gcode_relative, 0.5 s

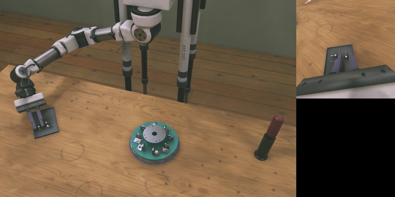R 698 -313 22, 55 54 -64, 71 -71 0, 19. Base. Camera 1236 345 869, -68 -23 -70, -31 95 -1

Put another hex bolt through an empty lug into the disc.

G91 G1 X0.2 Y0.0 Z-0.6 A0.0 B0.0 C0.0 S0.0
